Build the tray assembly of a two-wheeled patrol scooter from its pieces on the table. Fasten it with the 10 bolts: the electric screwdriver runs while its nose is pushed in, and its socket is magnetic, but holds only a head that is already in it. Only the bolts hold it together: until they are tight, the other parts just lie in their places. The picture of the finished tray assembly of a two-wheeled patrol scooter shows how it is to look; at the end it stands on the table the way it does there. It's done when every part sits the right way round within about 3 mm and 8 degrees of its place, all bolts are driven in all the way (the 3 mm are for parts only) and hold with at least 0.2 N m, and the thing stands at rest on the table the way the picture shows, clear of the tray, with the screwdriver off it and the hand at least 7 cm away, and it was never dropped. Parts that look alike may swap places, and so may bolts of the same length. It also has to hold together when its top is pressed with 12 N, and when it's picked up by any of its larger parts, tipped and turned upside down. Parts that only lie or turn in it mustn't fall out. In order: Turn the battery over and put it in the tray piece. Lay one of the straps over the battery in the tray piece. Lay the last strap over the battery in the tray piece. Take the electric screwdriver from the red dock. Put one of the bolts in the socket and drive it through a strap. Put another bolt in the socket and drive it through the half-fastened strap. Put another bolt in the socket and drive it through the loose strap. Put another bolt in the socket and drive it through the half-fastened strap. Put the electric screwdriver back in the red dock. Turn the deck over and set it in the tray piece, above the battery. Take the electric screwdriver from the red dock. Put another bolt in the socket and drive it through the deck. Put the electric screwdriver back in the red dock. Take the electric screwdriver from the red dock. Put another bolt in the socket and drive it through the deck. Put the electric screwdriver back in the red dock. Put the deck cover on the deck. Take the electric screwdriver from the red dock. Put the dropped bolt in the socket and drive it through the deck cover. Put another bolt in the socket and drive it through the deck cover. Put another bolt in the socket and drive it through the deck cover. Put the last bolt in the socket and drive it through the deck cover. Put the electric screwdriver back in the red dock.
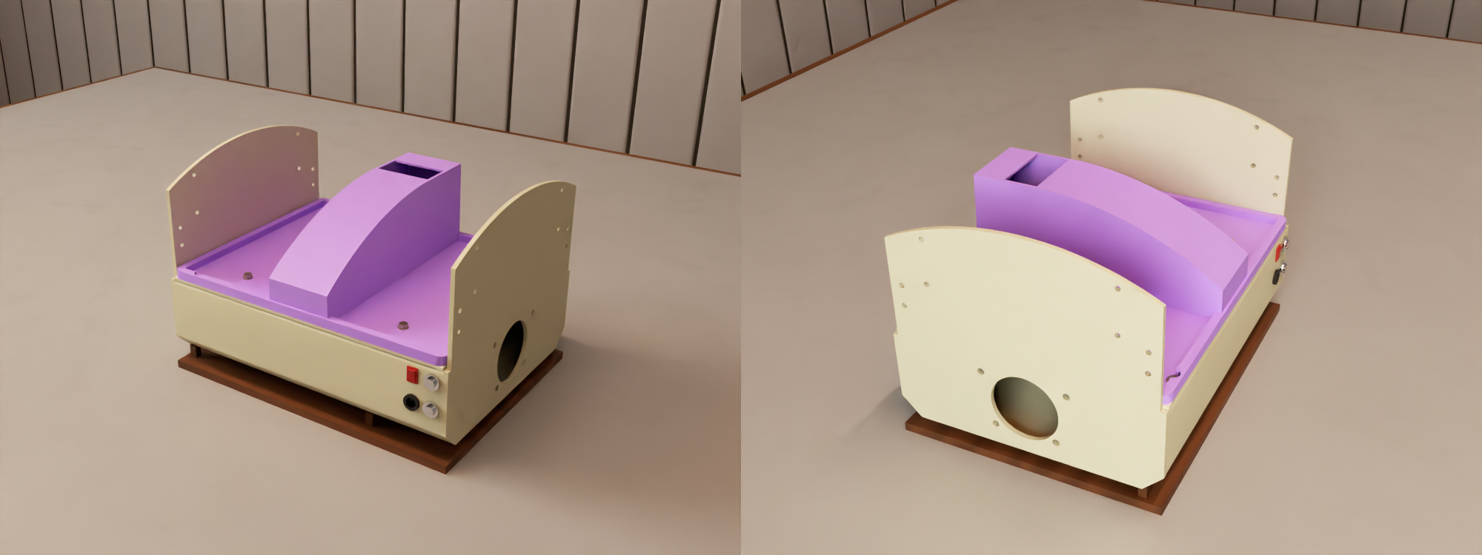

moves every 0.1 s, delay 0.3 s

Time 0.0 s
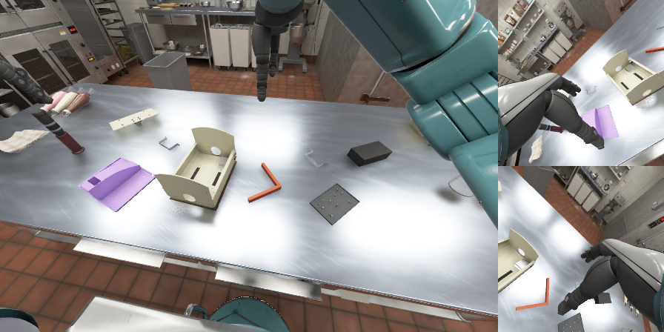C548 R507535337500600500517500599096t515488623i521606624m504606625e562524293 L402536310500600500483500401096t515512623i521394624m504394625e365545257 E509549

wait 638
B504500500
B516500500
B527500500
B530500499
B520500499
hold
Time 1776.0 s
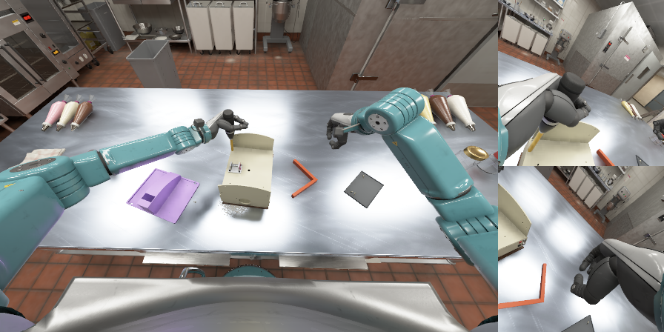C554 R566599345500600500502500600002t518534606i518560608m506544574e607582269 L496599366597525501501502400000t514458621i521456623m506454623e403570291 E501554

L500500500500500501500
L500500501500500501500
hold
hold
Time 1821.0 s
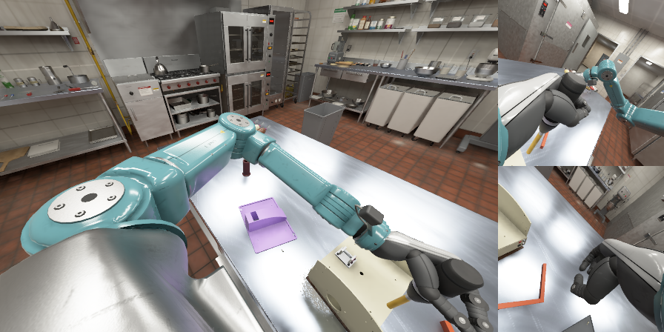C538 R628605249500600500578500562002t518534606i518560608m506544574e595587168 L572576260510525404401504490000t514458621i521456623m506454623e489550345 E551538

L481500547500485500500
L481500545500484500500
L481499546500484500500
L481499548501485500500
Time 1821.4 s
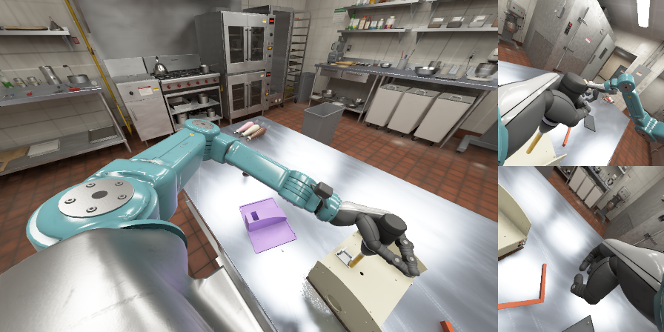C538 R628605249500600500578500562002t518534606i518560608m506544574e595587168 L565576281532525409405504468000t514458621i521456623m506454623e466556350 E551538

L481499549500485500500
L481499547500485500500
L481500546500484500500
L483500546500484500500
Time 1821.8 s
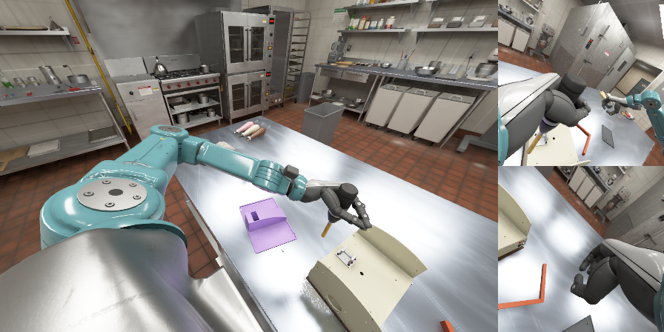C538 R628605249500600500578500562002t518534606i518560608m506544574e595587168 L558576302553525419415505447000t514458621i521456623m506454623e445559348 E551538

L483500545500485500500
L483500543501485500500
L483502543501485500500
L482503543500485500500
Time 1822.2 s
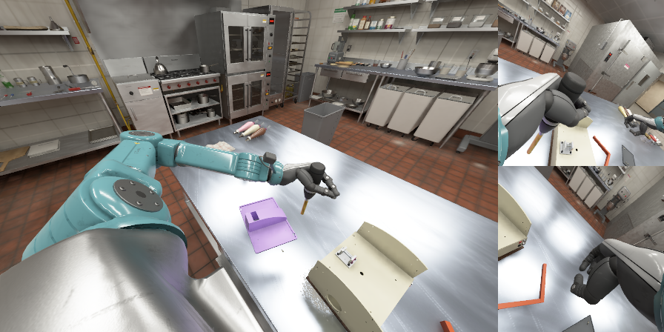C538 R628605249500600500578500562002t518534606i518560608m506544574e595587168 L550576323570524433430504429000t514458621i521456623m506454623e430559343 E551538

L482504544500485500500e484503488
L481505547500484500500
L480506547500483500500
L479508545500483500500
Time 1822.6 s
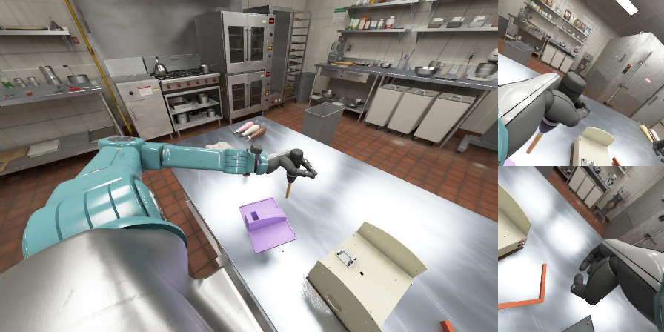C538 R628605249500600500578500562002t518534606i518560608m506544574e595587168 L544577339581524447444505417000t514458621i521456623m506454623e420560338 E551538

L480507545500484500500
L481507547500484500500
L483507547500484500500
L484506545500484500500e503512498
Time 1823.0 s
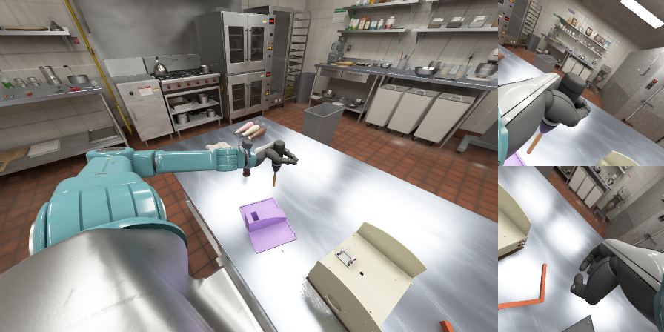C538 R628605249500600500578500562002t518534606i518560608m506544574e595587168 L535581362592524470468505405000t514458621i521457623m506454623e415565332 E551538

L483507544500484501500
L482507544500483501500
L483508543500483500500
L484509543500484500500
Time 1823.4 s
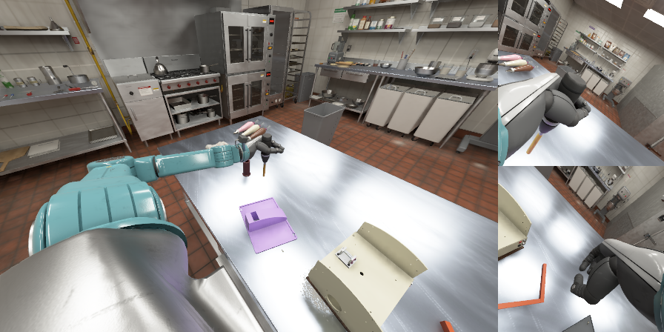C538 R628605249500600500578500562002t518534606i518560608m506544574e595587168 L528583383597524492491504401000t514458621i521457623m506454623e415570330 E551538

L484509544500484501500
L482508545500484501500e517511504
L483507546500484500500
L484506547501484500500
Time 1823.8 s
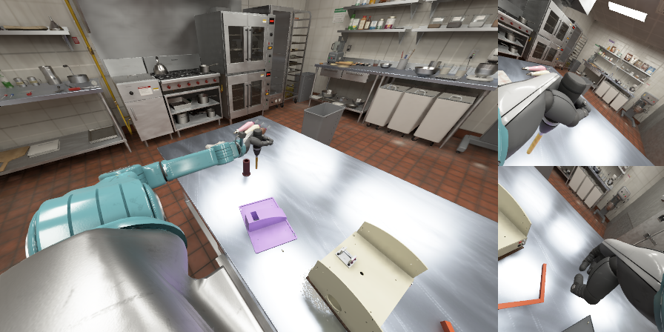C538 R628604249500600500578500562002t518534606i518560608m506544574e595587168 L522586401597523512511504401000t514458621i521457623m506454623e419577329 E551538

L485508546500484501500
L484507543500484501500e527508509
L487505534500487501500
L491504524500491501500
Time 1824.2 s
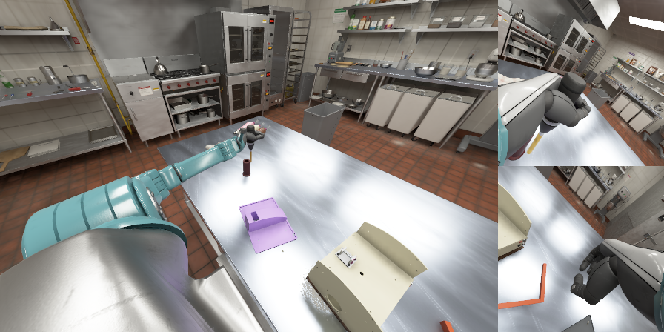C538 R628605249500600500578500562002t518534606i518560608m506544574e595587168 L514590422591523534534504406000t514458621i521457623m506454623e429584331 E551538

L495502513500494500500i495531477
hold
L500499500
hold
